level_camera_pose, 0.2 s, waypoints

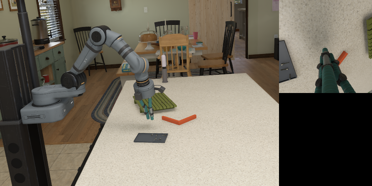R 8 575 1592, 12 96 25, -46 -18 87, 12. Base. Camera 631, -2 27 96, 100 8 0
R502644648512596525454482587012 B500500500

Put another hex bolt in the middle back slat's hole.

R500644638507599515475487596012
